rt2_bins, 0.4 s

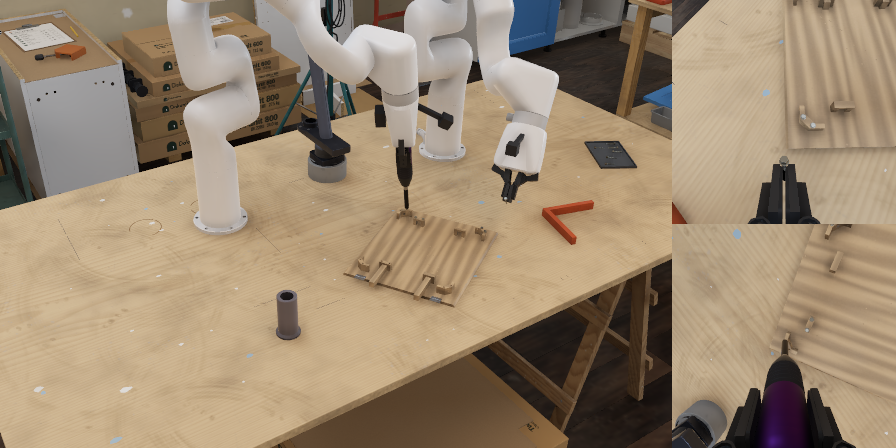R 300 14 191, -11 20 -97, 77 -60 -21, 35. L 435 216 95, 29 -50 -82, -87 -50 0, 2. Camera 1516 -924 983, -71 45 -54, 53 85 0

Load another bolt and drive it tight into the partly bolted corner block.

0 139 108 122 158 145 129 254 128 128 128 128 128 128 255
